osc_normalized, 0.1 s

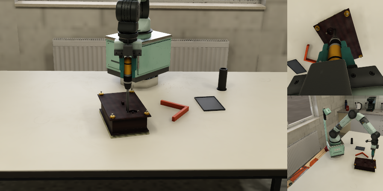R 339 -426 230, 1 -1 -100, -71 -70 0, 30. Camera 1315 -1418 710, -62 69 -38, 74 68 2

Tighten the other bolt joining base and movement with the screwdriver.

[0.002, 0.001, -0.003, 0.000, 0.000, 0.000, 1.00]
